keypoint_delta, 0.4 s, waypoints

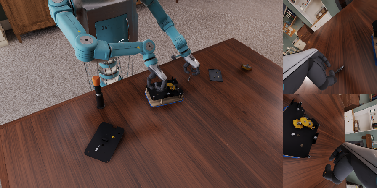R 68 791 790, -30 86 -41, 93 16 -34, 7, tips 18 31 107, 18 62 108, 7 44 74. L 312 906 1053, 0 100 0, -90 0 43, 5, tips 18 -32 107, 18 -61 108, 6 -43 74. Base. Camera 1698, 0 72 70, 100 0 0

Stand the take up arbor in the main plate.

R500500500496499501504501498t500500500i500500500m500500500 L499532500497499502505499498t500500500i500500501m500500499 B500500500
